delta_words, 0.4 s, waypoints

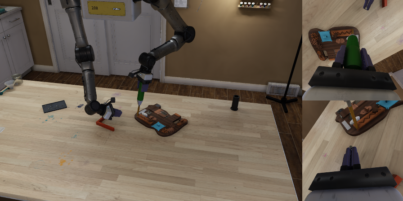R -200 967 1382, 80 48 35, 32 15 -94, 2. L -56 811 1420, -18 98 -11, -50 0 87, 37. Base. Camera 1780, 0 53 85, 100 0 0

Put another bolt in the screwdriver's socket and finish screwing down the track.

R right 0 close 2 L left 10 up 2 near 6 tipaway 1 tipright 2 close 37 B500500500
